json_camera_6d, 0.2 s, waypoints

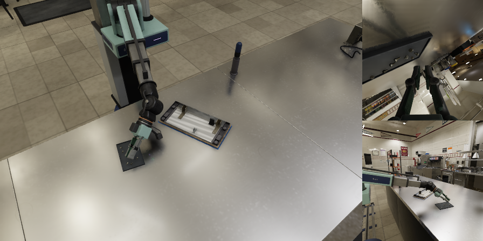R -211 142 995, -40 91 -13, 59 15 -79, 11. Base. Camera 1647, -1 -67 -74
{"arm": {"position": [-0.211, 0.142, 0.995], "rotation": [0.704, 0.390, 0.594, 0.589, 0.147, -0.795], "gripper": 0.011}, "base": [0.000, 0.000, 0.000]}

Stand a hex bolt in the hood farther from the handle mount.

{"arm": {"position": [-0.195, 0.134, 1.006], "rotation": [0.406, 0.381, 0.831, 0.829, 0.229, -0.510], "gripper": 0.011}, "base": [0.000, 0.000, 0.000]}
